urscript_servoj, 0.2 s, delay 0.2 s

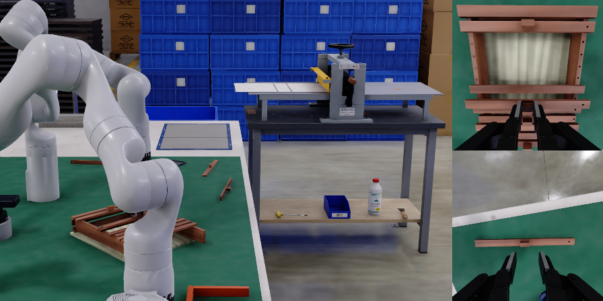R joints -39 55 15 65 -14 62 -45, 489 -774 69, 0 0 -100, -99 17 0, 36. L joints 81 50 59 97 -47 62 -140, 389 -27 93, 0 0 -100, 74 67 0, 17. Camera 585 -1731 669, 2 97 -24, 100 -2 0
servoj([-0.6864, 0.9595, 0.2612, 1.1268, -0.2403, 1.0873, -0.7870]) # right
rq_move(147) # right
servoj([1.4179, 0.8672, 1.0229, 1.6897, -0.8225, 1.0844, -2.4393]) # left
rq_move(204) # left

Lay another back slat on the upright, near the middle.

servoj([-0.6987, 1.0195, 0.2517, 1.1028, -0.2461, 1.0505, -0.7648]) # right
servoj([1.4034, 0.8883, 1.0016, 1.6949, -0.8406, 1.0615, -2.4174]) # left
rq_move(221) # left
